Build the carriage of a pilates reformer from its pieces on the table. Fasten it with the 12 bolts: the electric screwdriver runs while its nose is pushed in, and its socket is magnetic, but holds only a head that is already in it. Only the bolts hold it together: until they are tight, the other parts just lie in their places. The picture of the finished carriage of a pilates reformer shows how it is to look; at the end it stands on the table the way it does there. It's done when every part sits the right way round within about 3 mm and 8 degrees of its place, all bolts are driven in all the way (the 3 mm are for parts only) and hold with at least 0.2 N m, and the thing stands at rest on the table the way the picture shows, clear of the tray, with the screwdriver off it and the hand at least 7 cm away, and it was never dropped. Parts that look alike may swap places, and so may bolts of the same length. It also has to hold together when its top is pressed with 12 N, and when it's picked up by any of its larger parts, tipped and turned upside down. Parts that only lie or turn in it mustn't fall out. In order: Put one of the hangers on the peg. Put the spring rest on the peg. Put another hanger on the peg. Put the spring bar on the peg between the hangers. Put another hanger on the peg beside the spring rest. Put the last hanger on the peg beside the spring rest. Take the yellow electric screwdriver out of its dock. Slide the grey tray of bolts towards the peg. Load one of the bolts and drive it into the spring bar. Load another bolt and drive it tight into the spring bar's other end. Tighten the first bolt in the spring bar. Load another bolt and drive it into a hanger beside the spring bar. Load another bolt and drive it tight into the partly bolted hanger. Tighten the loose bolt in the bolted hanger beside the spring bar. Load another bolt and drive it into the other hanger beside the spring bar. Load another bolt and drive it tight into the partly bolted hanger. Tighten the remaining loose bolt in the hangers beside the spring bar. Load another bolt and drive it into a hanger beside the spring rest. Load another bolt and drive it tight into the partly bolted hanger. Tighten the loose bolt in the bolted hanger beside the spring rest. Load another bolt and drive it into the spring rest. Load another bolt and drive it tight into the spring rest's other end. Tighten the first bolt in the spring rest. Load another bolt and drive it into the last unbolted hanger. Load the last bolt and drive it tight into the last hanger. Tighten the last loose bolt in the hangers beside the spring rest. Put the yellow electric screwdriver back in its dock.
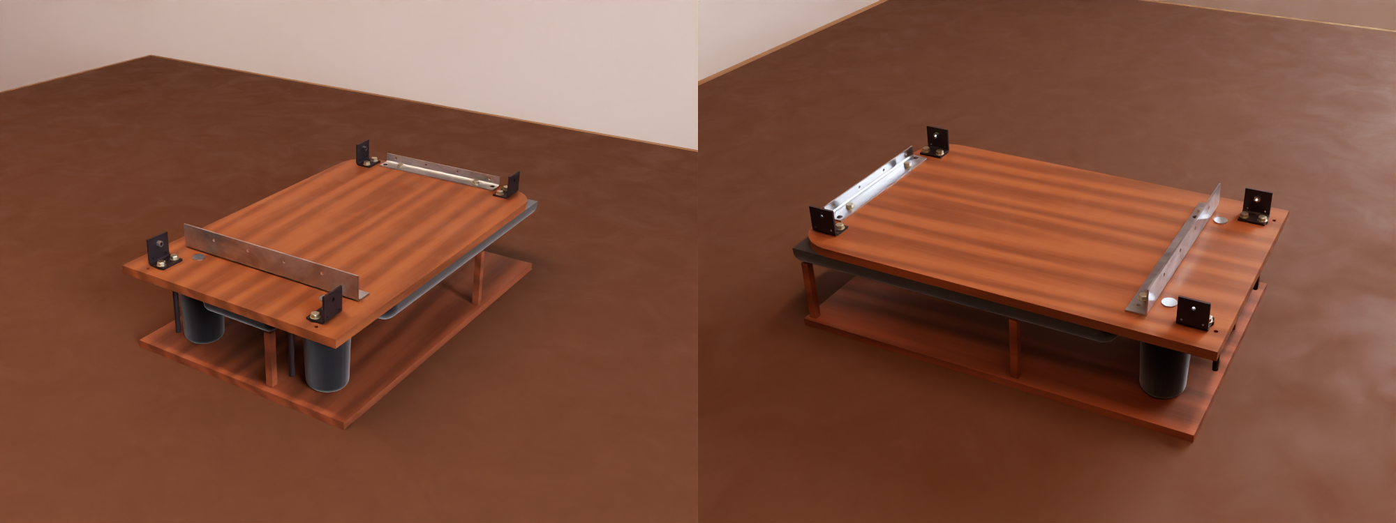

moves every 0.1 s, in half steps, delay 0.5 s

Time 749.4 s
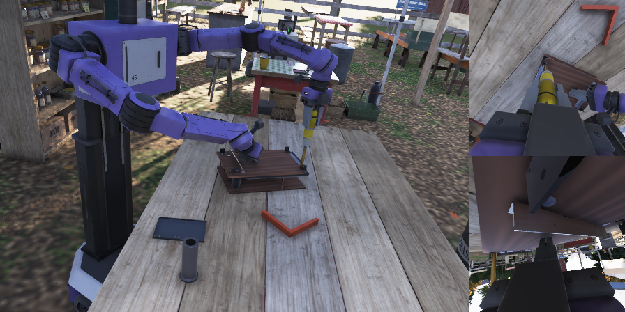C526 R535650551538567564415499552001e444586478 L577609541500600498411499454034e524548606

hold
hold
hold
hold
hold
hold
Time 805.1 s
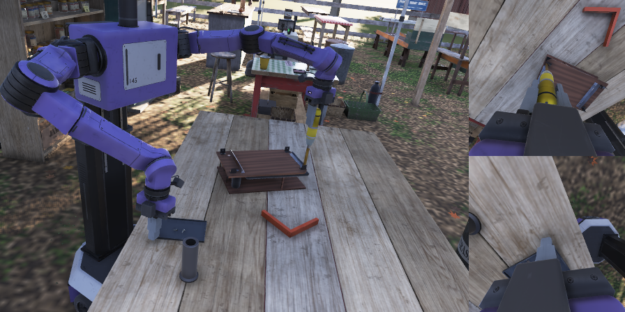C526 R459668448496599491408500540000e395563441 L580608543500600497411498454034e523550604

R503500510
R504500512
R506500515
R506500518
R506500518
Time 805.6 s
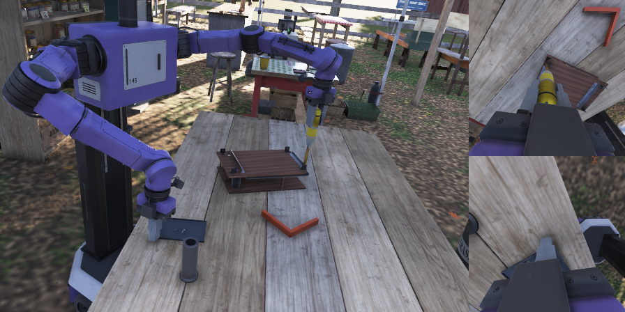C526 R459669449496599491408500540000e395564441 L580608543500600497411498454034e523550604

R505500516
R506500515
R506500515
R508500517e508506501
R506500515
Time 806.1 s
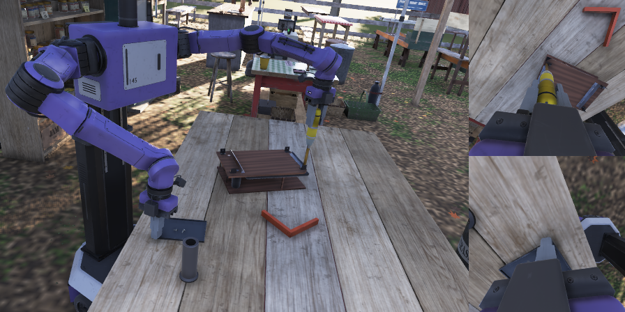C526 R460669452496599490408500540000e397564441 L580608543500600497411498454034e523550604

R508500517
R506500518
R504496512
R500490500
R498480487
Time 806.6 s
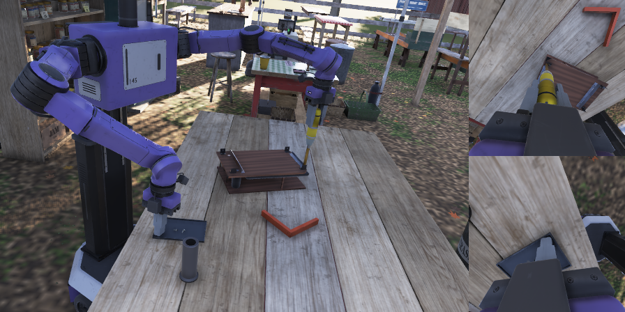C526 R462669455496599490408500540000e400564441 L580608543500600497411498454034e523550604

R496474478
R498472474
R499476476
R501484482
R501492492
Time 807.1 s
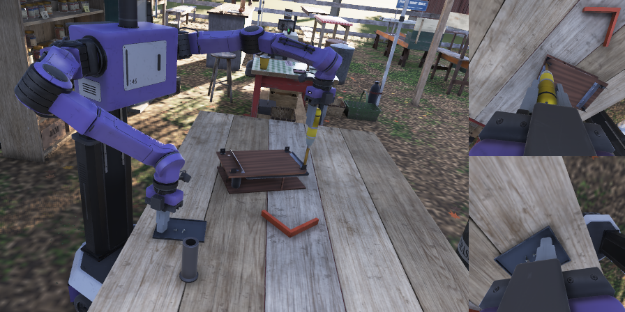C526 R463669458496599490408500540000e401564442 L580608543500600497411498454034e523551604

hold
hold
hold
hold
hold
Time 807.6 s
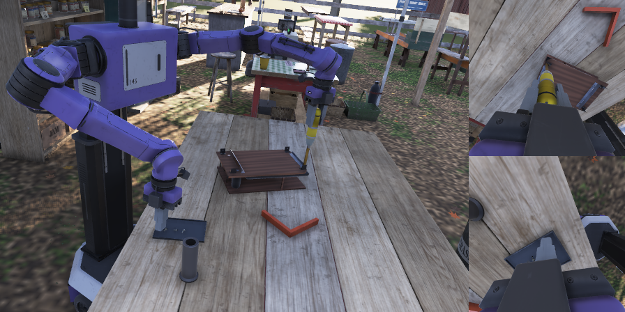C526 R463663453496599491408500540000e397561441 L580608543500600497411498454034e523551604

hold
hold
hold
hold
hold
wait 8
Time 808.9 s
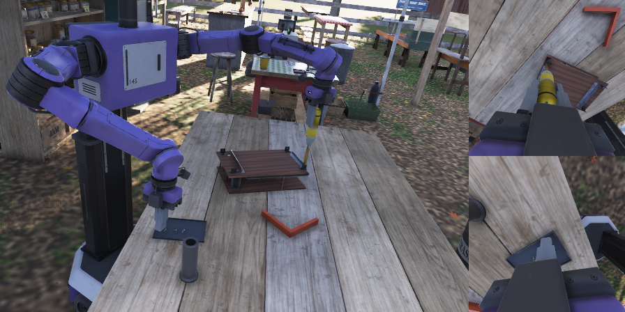C526 R463663453496599491408500540000e397561441 L580608543500600497411498454034e523551604

hold
hold
hold
hold
hold
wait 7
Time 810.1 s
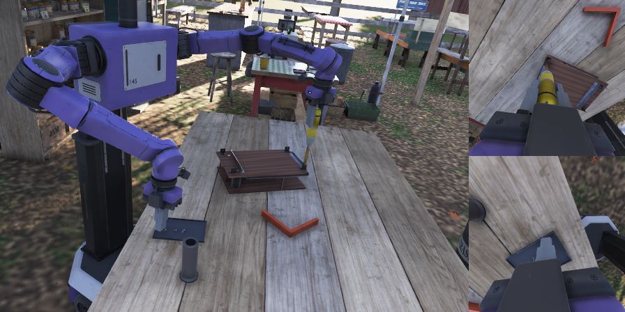C526 R463663453496599491408500540000e397561441 L580608543500600497411498454034e523551604

hold
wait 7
R498502504500496500500
R496508511500488500500
R490518520500480500500
R486526525500476500500
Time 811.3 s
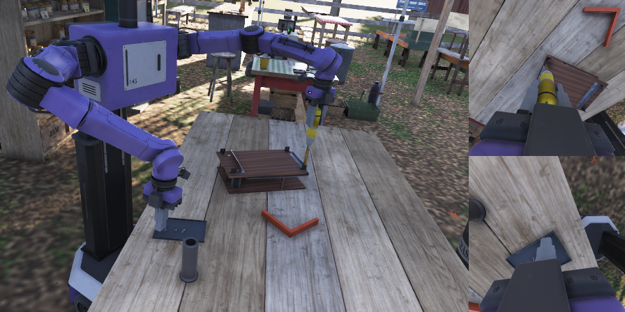C526 R463663453496599491408500540000e397561441 L580608543500600497411498454034e523551604

R487528522500478500500e499518498
R492522513
R498514504
R500508500
hold
R501500504
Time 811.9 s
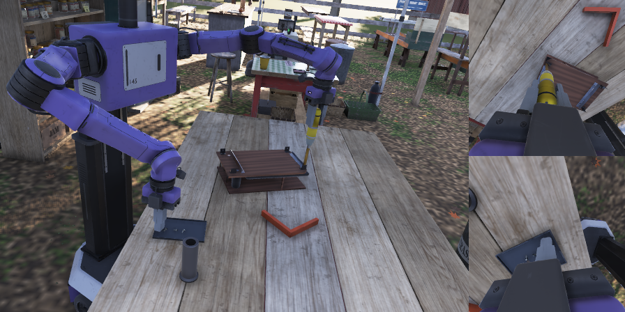C526 R461666456497599490404500529000e398562441 L580608543500600497411498454034e523551604

R500498507
R503498510
R503500510
R504500512
R502500513
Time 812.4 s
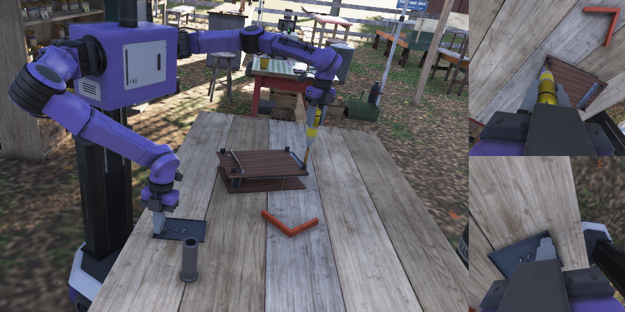C526 R461669457498599490403500525000e398564441 L580608543500600497411498454034e523550604

R501500514
R502500516
R502500516
R505500516
R505500516
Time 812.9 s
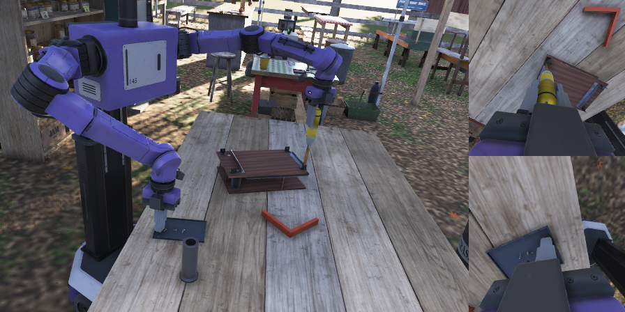C526 R461669460498599490403500525000e399564441 L580608543500600497411498454034e523550604

R503500518
R503500518
R501496512
R500492503
R502486493
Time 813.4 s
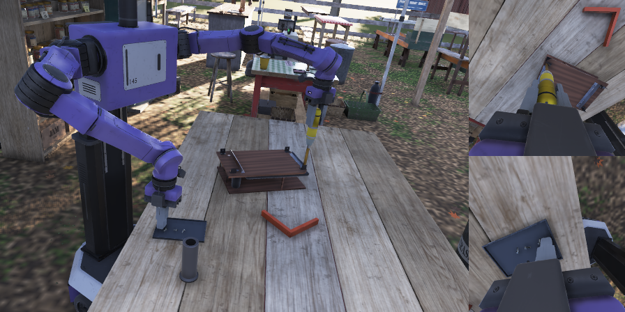C526 R462669463498599490403500525000e401564442 L580608543500600497411498454034e523550604

R514486485500504500500
R529486478497508500514e512500503
R542490476496510501507 Le500494500
R549494476496512501500e536506511
R552498473497514502503 Le500494500
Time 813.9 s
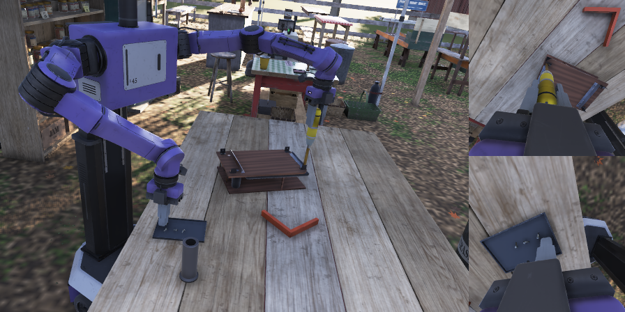C526 R463668465498599490403500525000e403563442 L580608543500600497411498454034e523550604

R548500474497512500500e534510512
R540494477497510500500 Le501492502
R525500486e516508505
R515496494
R503502498500502500500
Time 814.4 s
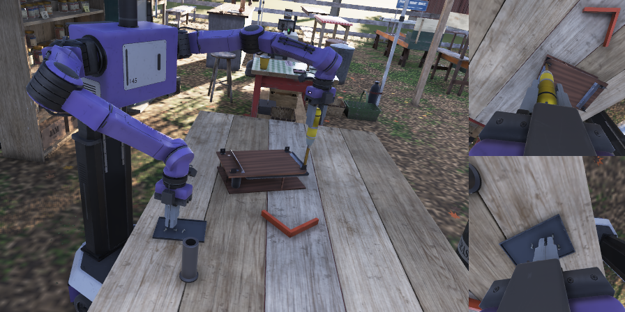C526 R470666461496599488405500531004e407563443 L580608543500600497411498454034e523550604

hold
hold
hold
hold
hold
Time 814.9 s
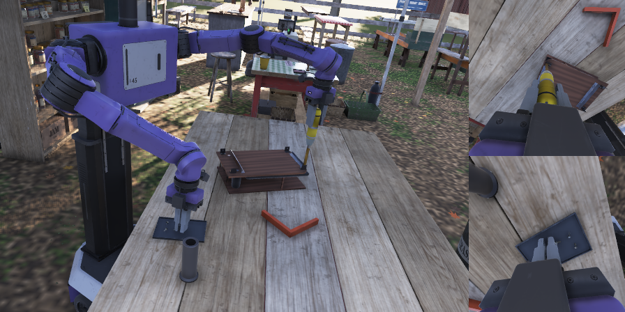C526 R477666457495599487407500537007e413564445 L580608543500600497411498454034e523550604

hold
hold
hold
hold
hold
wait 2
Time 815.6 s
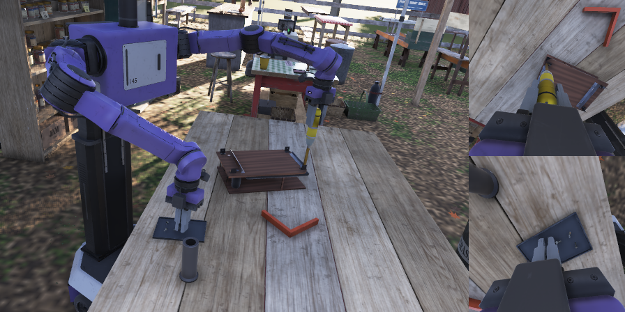C526 R477666457495599487407500537007e413564445 L580608543500600497411498454034e523550604

hold
hold
hold
hold
hold
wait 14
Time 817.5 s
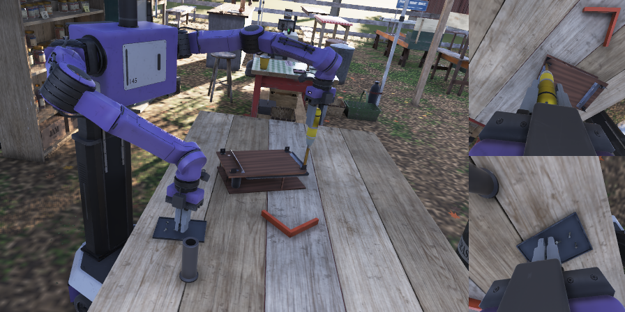C526 R477666457495599487407500537007e413564445 L580608543500600497411498454034e523550604

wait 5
R500502500
R500508500500498500500
R500514500
R498518501
R497514500
hold
R500502500
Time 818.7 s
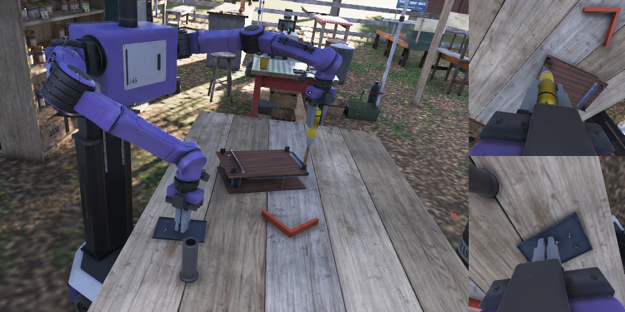C526 R477666457495599487407500537007e413564445 L580608543500600497411498454034e523550604

hold
hold
hold
hold
hold
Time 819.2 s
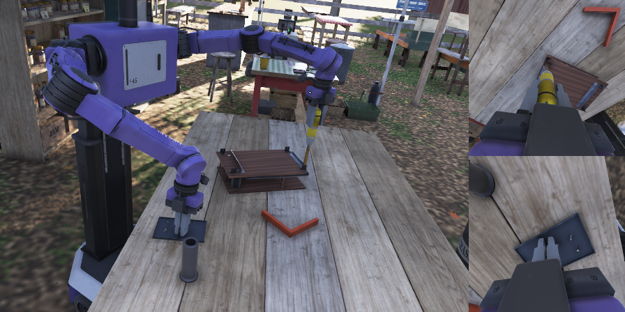C526 R477669457495599487407500536007e414565446 L580608543500600497411498454034e523550604

R500502500
R500506500
R498508501
R498508501497498500500
R498508501
R500500500500500500500
hold
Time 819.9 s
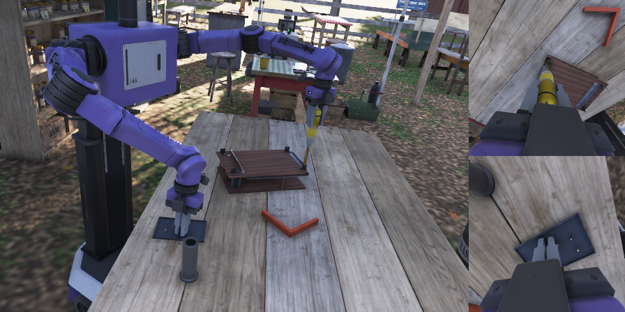C526 R477669457495599487407500537007e414565446 L580608543500600497411498454034e523550604

hold
hold
hold
hold
hold
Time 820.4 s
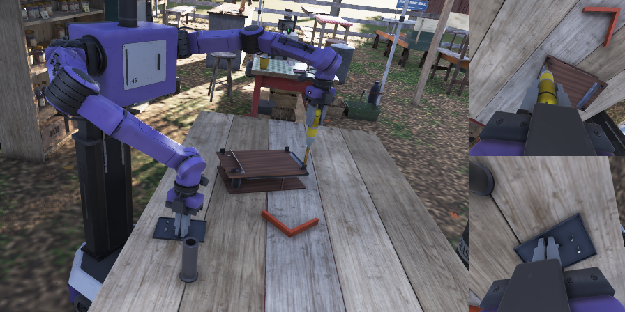C526 R477670457496599486407501536007e415566446 L580608543500600497411499454034e523550604

hold
R497500500
L500500500
L501502502
L503502500
L504502502
L506502501
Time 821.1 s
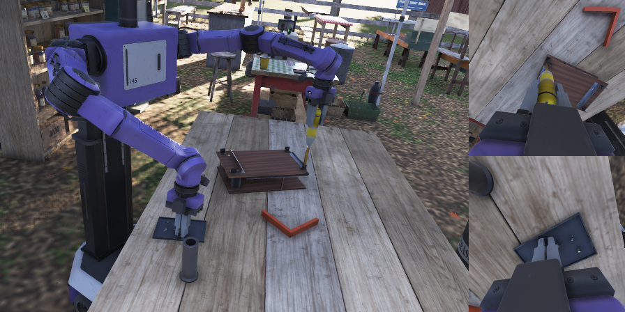C526 R477670457495599487407500536007e415566446 L580608543500600497411498454034e523550604

L504504502
L501506502
L500510500
L497510500
L497512500
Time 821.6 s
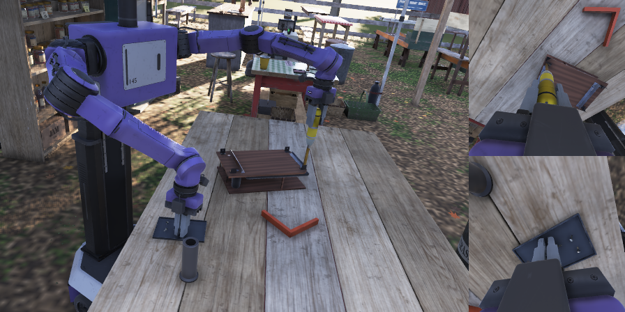C526 R477670457495599487407500536007e414566446 L581608543499600497411498454034e523550604

hold
L500510500
hold
hold
hold
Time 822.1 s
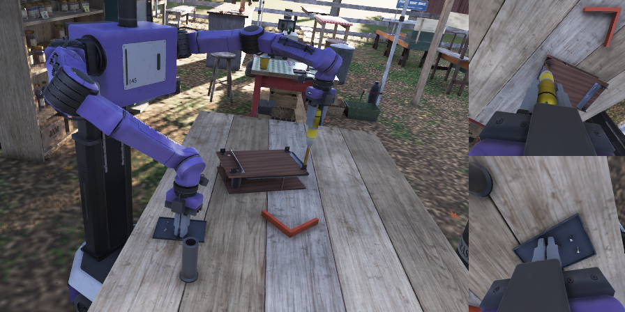C526 R477670457495599487407501536007e414566446 L580608543500600497411499454034e523551604

R503500500500500500497
hold
hold
hold
hold
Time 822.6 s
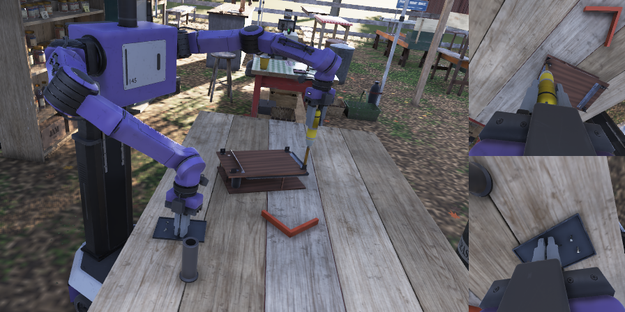C526 R477670457495599487407501536007e414566446 L580609543500600497411499454034e523550604

hold
hold
hold
hold
hold
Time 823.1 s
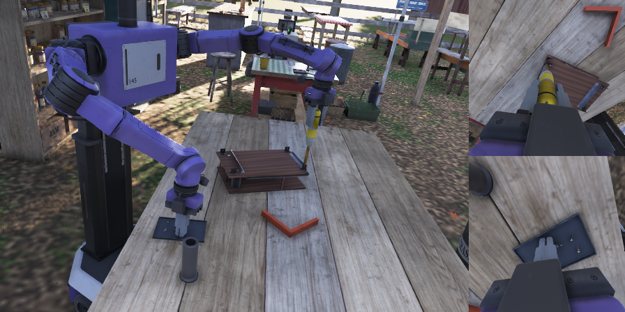C526 R477670457496599487407501536002e414566446 L580609543500600497411499454034e523550604

hold
hold
hold
hold
hold
